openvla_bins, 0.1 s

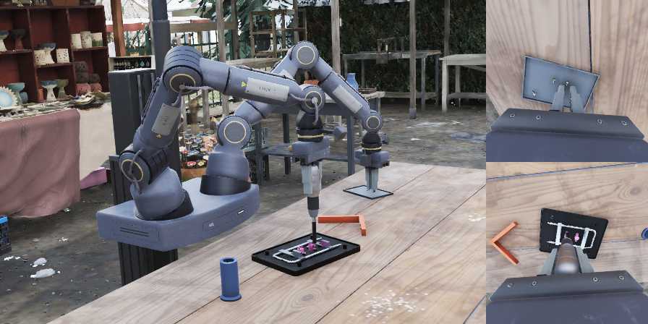R 175 63 1593, 6 98 20, -58 20 -79, 35. L 438 81 2153, 5 97 22, 65 13 -75, 10. Base. Camera 583, -6 -98 -21

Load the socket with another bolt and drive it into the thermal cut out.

128 129 128 128 128 128 0 128 128 128 128 128 128 23 128 128 128
